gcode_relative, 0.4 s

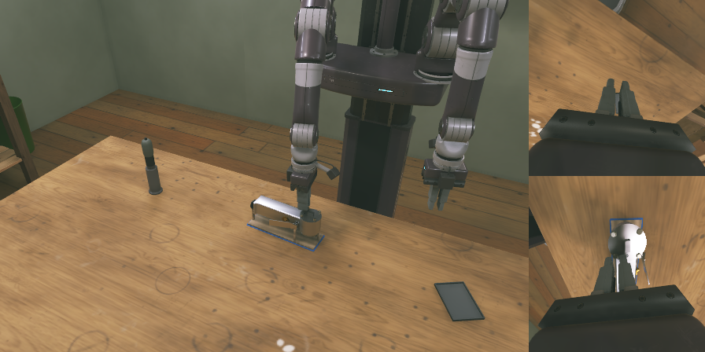R 436 -46 106, 0 4 -100, 99 12 0, 12. L 352 290 172, 0 0 -100, -32 95 0, 13. Base. Camera 1330 327 861, -72 -40 -56, -48 88 -1

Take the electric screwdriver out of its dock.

T1 G91 G1 X0.0 Y0.5 Z17.5
